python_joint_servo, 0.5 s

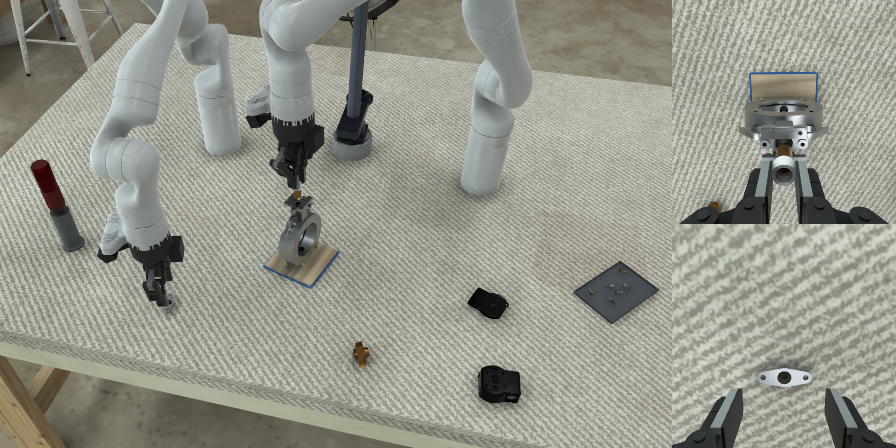R joints 16 45 11 89 -11 47 -73, 581 -248 62, 0 0 -100, -96 -29 0, 57. L joints 36 29 -16 82 8 70 54, 399 -25 236, 0 0 -100, -96 29 0, 16. Camera 1250 253 989, -69 -16 -70, -23 97 0
right.servo_j([0.272, 0.782, 0.198, 1.547, -0.188, 0.828, -1.276])
right.gripper.move(0.057)
left.servo_j([0.631, 0.510, -0.280, 1.439, 0.146, 1.217, 0.938])
left.gripper.move(0.016)

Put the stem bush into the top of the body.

right.servo_j([0.273, 0.781, 0.198, 1.548, -0.188, 0.826, -1.277])
left.servo_j([0.628, 0.515, -0.280, 1.452, 0.148, 1.199, 0.939])
left.gripper.move(0.009)
